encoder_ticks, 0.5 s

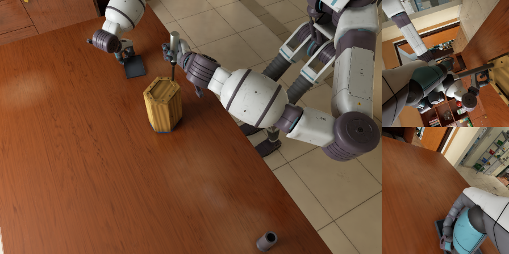R joints 110 39 -105 70 -92 107 -4, 749 -389 6, -2 -1 -100, -81 -58 2, 0, tips 24 50 133, 28 66 135, 9 55 83. L joints 101 51 -72 112 -50 32 49, 713 -24 327, 68 -68 -29, 71 70 1, 0, tips 85 -117 98, 31 -42 85, 7 -42 71. Torso joints 414. Base. Camera 962 710 1008, -26 -49 -83, -89 46 1
3304,2491,855,2841,1001,3264,2005,0,24,50,133,28,66,135,9,55,83,3192,2627,1229,3322,1474,2416,2608,0,85,-117,98,31,-42,85,7,-42,71,414,0,0,2048

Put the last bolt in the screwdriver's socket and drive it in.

3360,2496,796,2876,1055,3252,2028,0,24,52,132,29,63,133,9,55,82,2938,2658,1440,3356,1713,2403,2224,0,83,-118,98,32,-43,80,7,-45,70,415,0,0,2048
